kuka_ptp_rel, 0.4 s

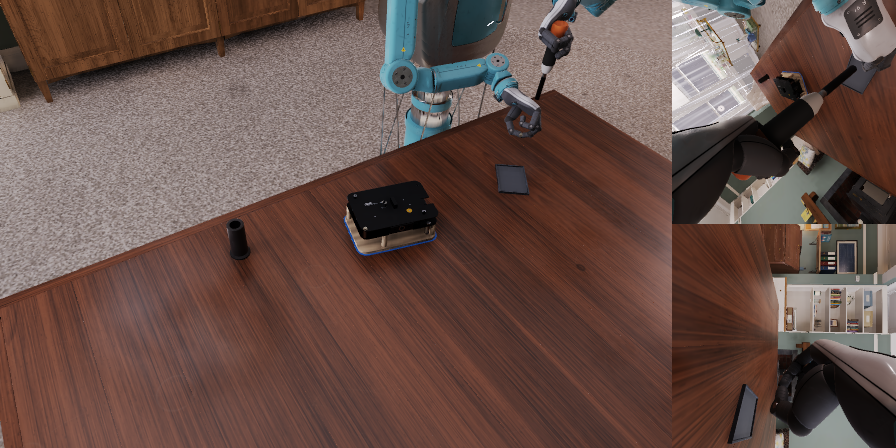R joints 24 22 -63 108 -45 -82 31, 479 -151 831, 49 -61 -62, 87 41 29, 0, tips 18 38 106, 19 52 108, 7 45 64. L joints 68 10 -63 108 31 -57 -58, 521 -127 1096, 92 -27 -27, 33 91 24, 0, tips 37 -65 102, 19 -34 73, 5 -34 72. Torso joints 307. Base. Camera 1125 -1255 1698, -56 41 -72, 59 81 0

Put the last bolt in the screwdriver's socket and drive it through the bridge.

R: PTP_REL {A1 1.29, A2 3.46, A3 -6.02, A4 0.97, A5 -4.38, A6 4.84, A7 -6.80}
L: PTP_REL {A1 0.17, A2 -0.36, A3 -0.10, A4 -0.27, A5 0.18, A6 0.32, A7 -0.22}
